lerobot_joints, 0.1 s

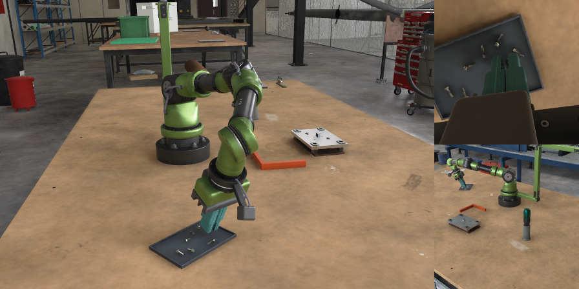R joints 60 76 -63 54 -95 -119 -4, 18 -492 790, -19 38 -90, 89 46 1, 6. Camera -70 -1216 1199, 14 94 -32, 99 -15 -2
{"j1.pos": 60.2, "j2.pos": 75.8, "j3.pos": -63.3, "j4.pos": 54.0, "j5.pos": -95.1, "j6.pos": -118.8, "j7.pos": -4.4, "grip.pos": 6}

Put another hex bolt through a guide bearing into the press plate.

{"j1.pos": 58.1, "j2.pos": 73.8, "j3.pos": -62.7, "j4.pos": 55.7, "j5.pos": -95.6, "j6.pos": -121.0, "j7.pos": -6.9, "grip.pos": 4}
